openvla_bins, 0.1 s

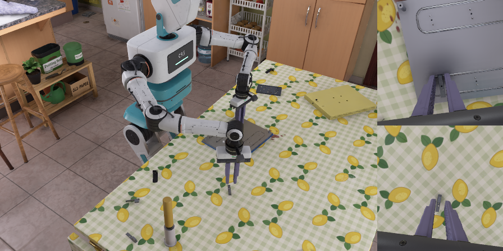R 174 223 1448, 1 79 61, -100 2 -1, 20. L 268 -16 1865, 2 80 61, -69 45 -57, 21. Base. Camera 1153, -2 -79 -61

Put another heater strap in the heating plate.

128 128 128 128 128 128 39 129 123 125 128 128 128 41 128 128 128
